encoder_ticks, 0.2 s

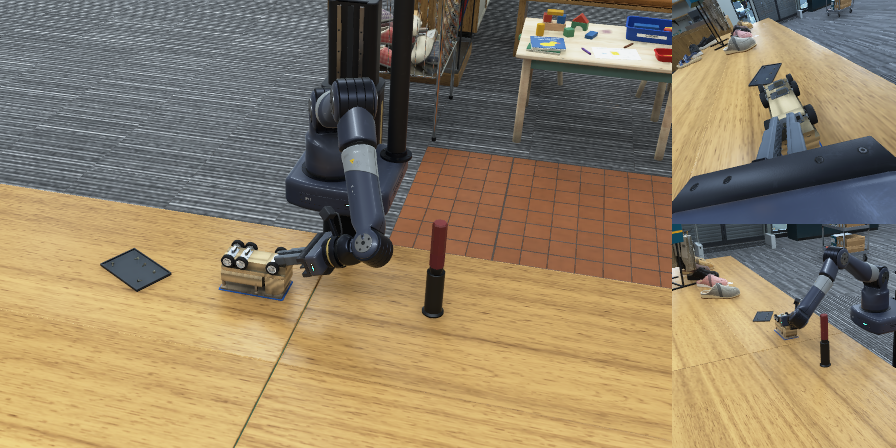R joints -24 68 56 -53 102 133, 572 34 96, -13 -92 -37, -99 14 1, 10. Torso joints 430. Base. Camera 2003 548 1120, -82 -23 -53, -27 96 1
1777,2820,2680,1439,3204,3565,10,430,0,0,2048

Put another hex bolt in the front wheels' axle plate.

1774,2815,2680,1441,3210,3563,10,430,0,0,2048
